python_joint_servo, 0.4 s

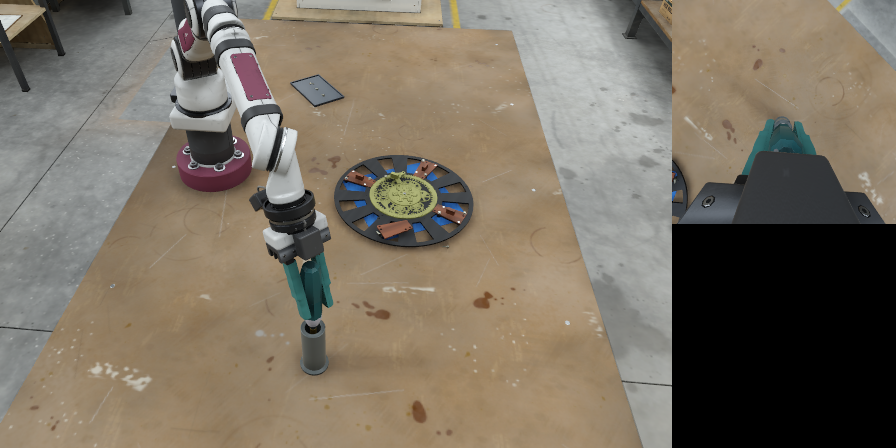R joints 60 47 64 -10 57 -29, 308 -508 929, 22 -26 -94, -76 -65 0, 28. Camera 385 -996 1563, -7 72 -69, 100 10 0
arm.servo_j([1.055, 0.822, 1.124, -0.173, 0.995, -0.509])
arm.gripper.move(0.028)

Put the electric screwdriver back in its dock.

arm.servo_j([1.053, 0.849, 1.159, -0.148, 0.922, -0.492])
arm.gripper.move(0.000)
